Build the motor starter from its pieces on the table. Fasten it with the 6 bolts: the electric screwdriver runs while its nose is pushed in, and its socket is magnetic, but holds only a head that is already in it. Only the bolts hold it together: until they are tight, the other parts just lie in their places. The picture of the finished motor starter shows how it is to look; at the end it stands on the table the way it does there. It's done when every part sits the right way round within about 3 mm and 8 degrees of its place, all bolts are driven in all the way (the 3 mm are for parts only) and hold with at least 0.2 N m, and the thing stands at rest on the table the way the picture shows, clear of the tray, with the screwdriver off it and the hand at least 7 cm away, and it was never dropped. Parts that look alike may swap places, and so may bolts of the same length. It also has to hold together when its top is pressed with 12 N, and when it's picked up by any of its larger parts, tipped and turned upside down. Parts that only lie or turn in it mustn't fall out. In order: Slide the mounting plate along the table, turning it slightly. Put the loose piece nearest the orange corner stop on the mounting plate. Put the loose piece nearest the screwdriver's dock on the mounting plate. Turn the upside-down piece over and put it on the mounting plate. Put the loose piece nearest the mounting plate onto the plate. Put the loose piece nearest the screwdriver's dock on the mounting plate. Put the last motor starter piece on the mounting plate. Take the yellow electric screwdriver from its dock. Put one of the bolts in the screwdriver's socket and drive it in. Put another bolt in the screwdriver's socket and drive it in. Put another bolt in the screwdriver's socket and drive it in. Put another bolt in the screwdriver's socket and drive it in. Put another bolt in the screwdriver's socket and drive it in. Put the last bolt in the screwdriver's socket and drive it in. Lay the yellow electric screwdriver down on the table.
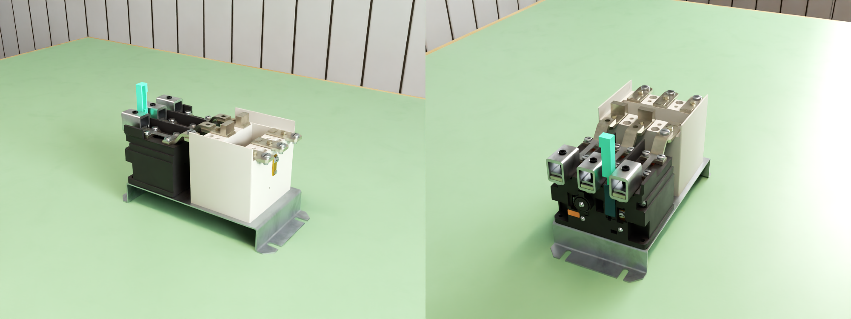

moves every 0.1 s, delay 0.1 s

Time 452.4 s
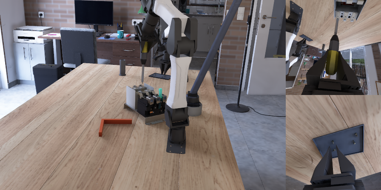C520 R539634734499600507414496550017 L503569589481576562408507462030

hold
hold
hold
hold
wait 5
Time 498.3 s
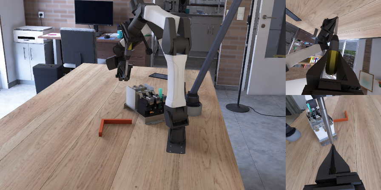C520 R481608617507544411403483484002 L484569606465561571416514447030

R499490499 L495498510503500501500
R499489499497501501500 L495500509502500501500
R499488498 L495501509
hold
R499489498 L496496508503500501500
R499491499498501501500 L497486507506500503500
R499492499 L497480507507500504500
L497479507508500504500
L497479507
hold
hold
hold
hold
hold
hold
hold
hold
hold
hold
hold
hold
hold
hold
hold
hold
hold
R500490499497501500500 L497479507
R500487498495501499500 L497478507
R501483497494502498500 L497479506
R501480496492502497500 L498482506507500504500
R500478496 L498483506506500503500
R500477496491502497500 L498484506
R500482497493502498500 L497482506
R499489499496501500500 L497480506507500504500
R499491499498501501500 L497479506
hold
hold
L497479506508500504500
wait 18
R500489498497501500500
R501486497495501499500 L497478506
R501482496494502498500 L497480506507500504500
R501478496492502498500 L498483505506500504500
R501475495491503497500 L498486505505500503500
R501474495490503497500 L498487504
R500477496492502498500 L498486505
R500485497495501500500 L497482505506500504500
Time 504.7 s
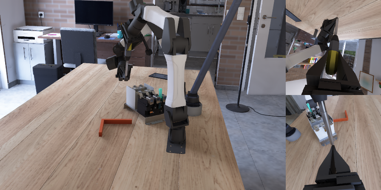C520 R481608617507544410403484485002 L484570606466561571416514447030

R500491499498500501500 L497480506507500504500
R500492499
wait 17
R500492498498500501514
R500493499499500501508 L497478506508500504500
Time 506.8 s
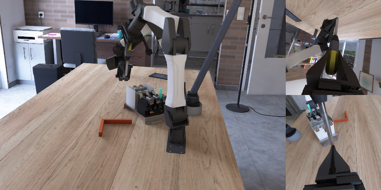C520 R481608617507544410403484484002 L484570606466561571416514447030

R500495500500500502514 L497476507509500505500
R500496500 L497475507
hold
L496475507
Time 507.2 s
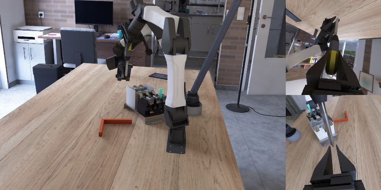C520 R481608617507544411403484484018 L484570607466561571416514447030

hold
hold
hold
hold
hold
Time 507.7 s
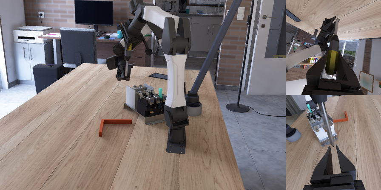C520 R481608617507544411403484484018 L484570606466561571416514447030

hold
hold
hold
hold
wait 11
